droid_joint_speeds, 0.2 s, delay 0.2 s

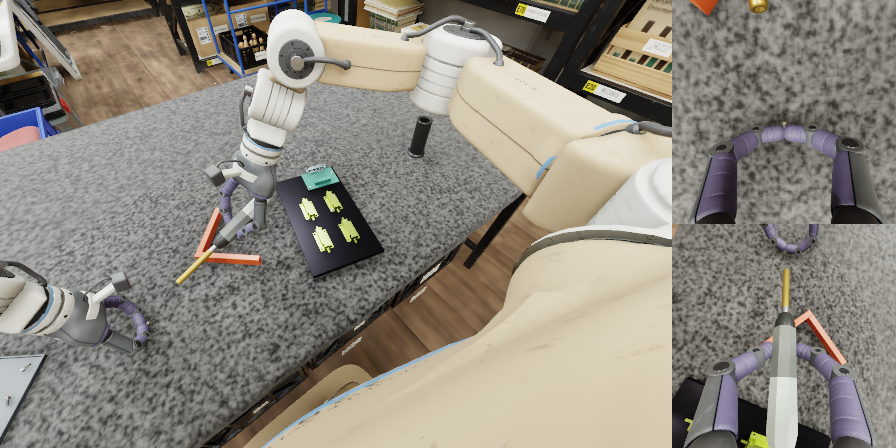R joints 89 28 -80 89 -70 8 139, 452 -90 101, 5 49 -87, 97 18 16, 20, tips 0 -18 146, 0 18 145. L joints 89 25 -100 88 -63 4 154, 426 125 1, 0 -30 -96, -100 0 0, 0, tips 0 7 129, 0 -6 130. Torso joints 409. Base. Head -37 52. Camera 92 -45 511, 49 -37 -79, -60 -80 0

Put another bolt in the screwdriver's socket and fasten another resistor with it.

[-0.20, -0.23, -0.02, -0.08, 0.12, -0.21, 0.26, 0.96, 0.000, 0.000, 0.000, 0.000, 0.000, 0.000, 0.00, 0.00, 0.00, 0.00, 0.00, 0.00, 0.00, 1.00, 0.000, 0.000, 0.000, 0.000, 0.000, 0.000, 0.000, 0.000, 0.000, 0.00, 0.00, 0.00]
